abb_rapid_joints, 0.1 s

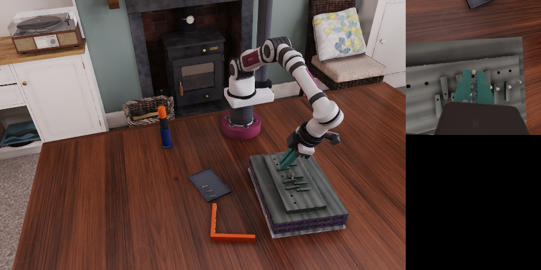R joints -4 51 60 -48 111 76, 436 -18 921, -36 -23 -90, -91 30 28, 6. Camera 1127 -416 1604, -79 17 -59, 25 97 -5
MoveAbsJ [-4.3,51.0,60.4,-48.0,110.8,76.0], vmax, fine, tool0;
g_MoveTo 6.1;

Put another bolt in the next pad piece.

MoveAbsJ [-10.3,50.0,63.7,-47.2,100.0,93.3], vmax, fine, tool0;
g_MoveTo 0.0;
